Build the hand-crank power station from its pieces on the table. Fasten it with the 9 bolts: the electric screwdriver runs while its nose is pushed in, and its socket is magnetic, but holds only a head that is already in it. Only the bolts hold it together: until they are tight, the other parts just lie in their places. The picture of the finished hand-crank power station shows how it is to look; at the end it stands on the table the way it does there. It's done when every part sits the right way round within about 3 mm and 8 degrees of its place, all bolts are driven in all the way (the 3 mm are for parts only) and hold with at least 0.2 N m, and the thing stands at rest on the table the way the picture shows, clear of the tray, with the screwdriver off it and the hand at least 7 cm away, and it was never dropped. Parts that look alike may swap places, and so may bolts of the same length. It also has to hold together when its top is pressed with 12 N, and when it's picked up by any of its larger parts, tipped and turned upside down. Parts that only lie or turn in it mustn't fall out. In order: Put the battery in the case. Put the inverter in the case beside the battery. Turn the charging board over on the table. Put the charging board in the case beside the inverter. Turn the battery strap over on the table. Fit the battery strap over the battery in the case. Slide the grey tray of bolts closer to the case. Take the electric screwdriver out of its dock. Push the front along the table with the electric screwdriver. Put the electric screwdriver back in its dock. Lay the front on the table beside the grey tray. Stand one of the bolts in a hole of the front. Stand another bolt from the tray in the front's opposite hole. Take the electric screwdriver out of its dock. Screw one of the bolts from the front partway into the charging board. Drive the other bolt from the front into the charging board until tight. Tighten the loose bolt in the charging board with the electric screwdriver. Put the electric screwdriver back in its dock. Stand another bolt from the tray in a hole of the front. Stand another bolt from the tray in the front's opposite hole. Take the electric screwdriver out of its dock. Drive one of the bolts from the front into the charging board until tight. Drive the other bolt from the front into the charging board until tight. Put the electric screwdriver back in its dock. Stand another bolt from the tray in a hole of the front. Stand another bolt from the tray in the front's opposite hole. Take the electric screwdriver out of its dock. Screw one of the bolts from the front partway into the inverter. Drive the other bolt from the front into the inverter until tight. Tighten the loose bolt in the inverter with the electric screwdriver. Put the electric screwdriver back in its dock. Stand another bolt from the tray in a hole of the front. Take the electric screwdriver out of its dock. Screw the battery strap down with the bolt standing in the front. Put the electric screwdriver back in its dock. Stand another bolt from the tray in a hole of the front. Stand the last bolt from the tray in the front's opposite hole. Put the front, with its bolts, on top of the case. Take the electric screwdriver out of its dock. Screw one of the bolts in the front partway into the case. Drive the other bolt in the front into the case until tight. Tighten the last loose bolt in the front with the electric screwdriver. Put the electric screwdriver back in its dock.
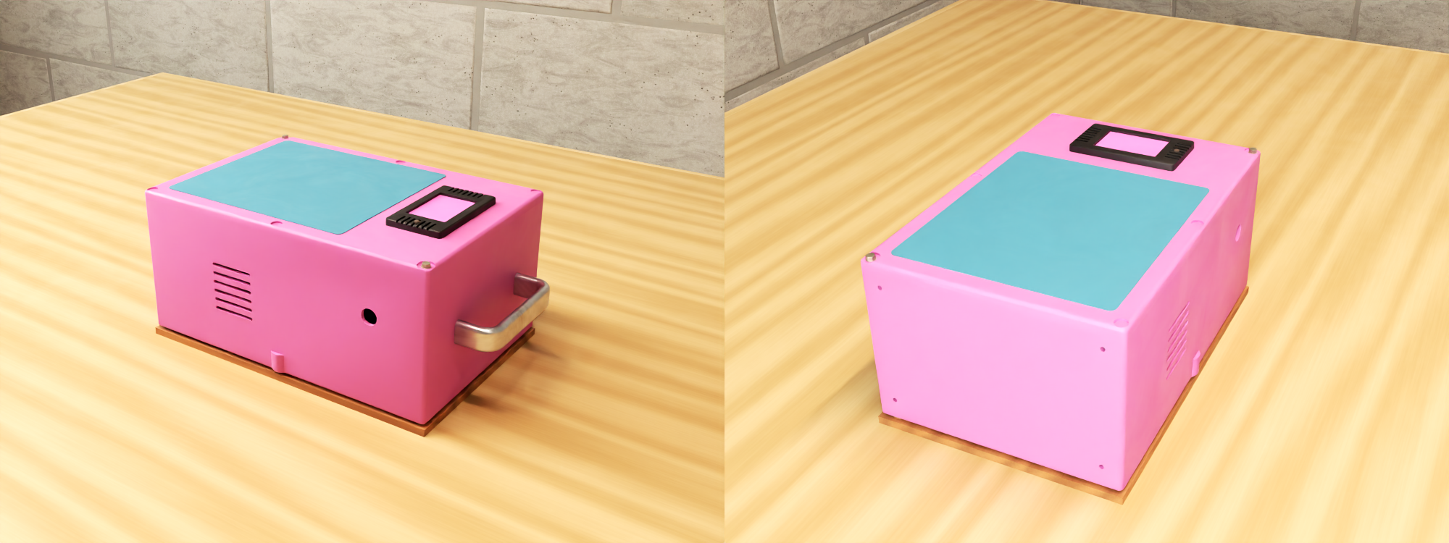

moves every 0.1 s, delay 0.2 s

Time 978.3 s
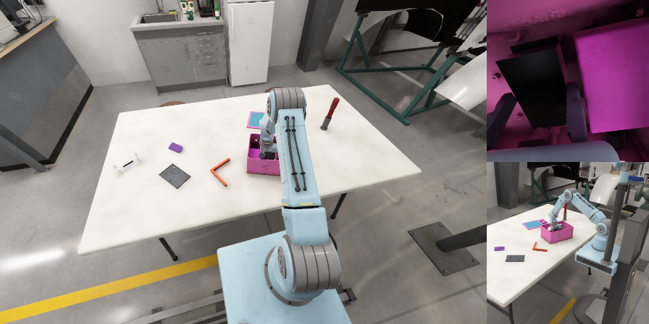C551 R528691407497599483401499510067e531577363

R500487500
R500491500
hold
hold
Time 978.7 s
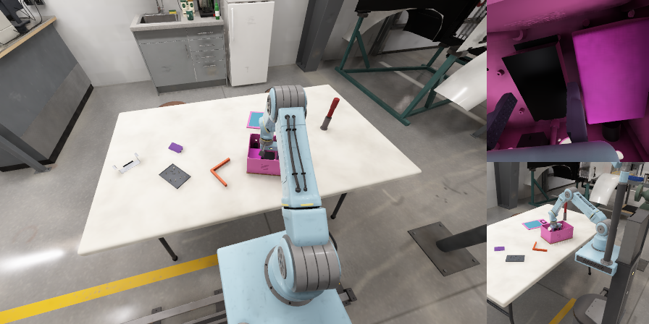C551 R528686407497599483401499510067e530574362

R500500500
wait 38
R500499500500500500503
R501493499501496501500
R503486498501490501494
R508485497502482503500
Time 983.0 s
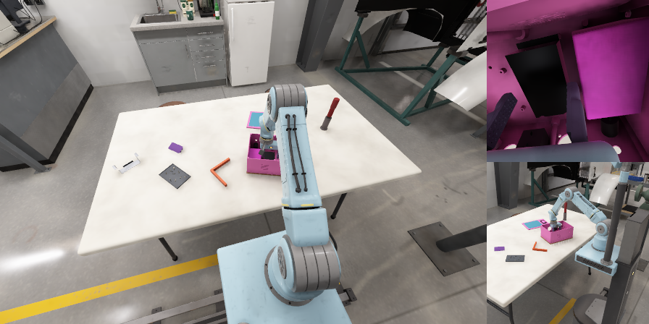C551 R528685407497599484400498508069e531573361

R511489496504474504487
R514494495505469505500
R513497495505467505495
R513499495504467504500
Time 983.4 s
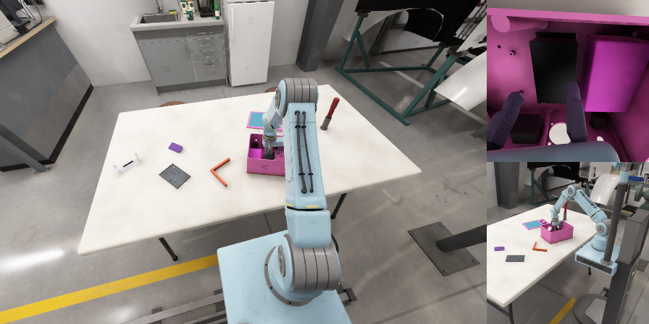C551 R532680405497599488404493472057e538567359

R514499494505467503495
R513500494505468503500
R514500495505468502495
R514501495505468502500
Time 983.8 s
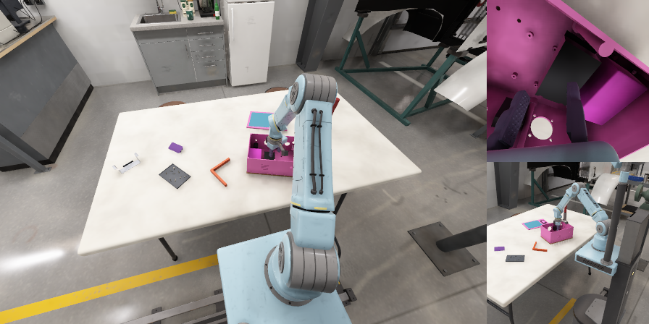C551 R538679403497600493429493429048e547565356

R514501495505468502496
R514504495505468501500
R512507495504469500500
R507516497503479500500
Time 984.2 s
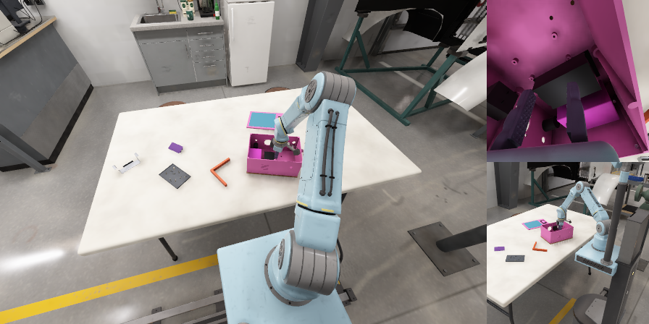C551 R544680401497600499471498404040e556564354

R502526499
R498528500
R497524500
R499514499
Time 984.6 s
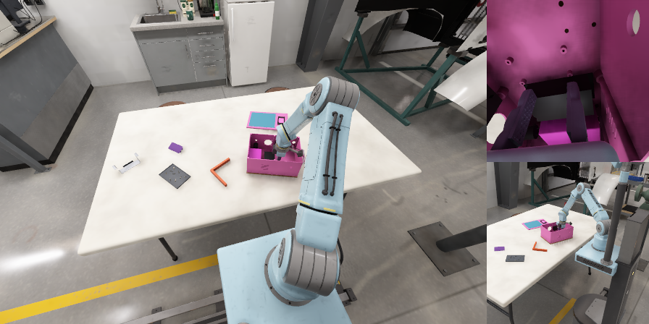C551 R546690400497600501489500401040e558570357

R500506499500500500500
R500501500
hold
hold
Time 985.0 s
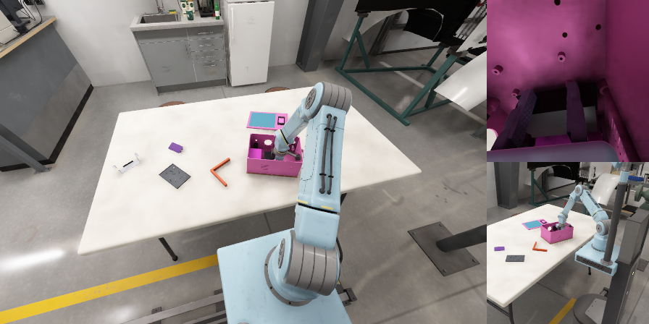C551 R545693400497600501489500401040e558572359

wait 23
R499500500
R497500500
R496500500
R496500501
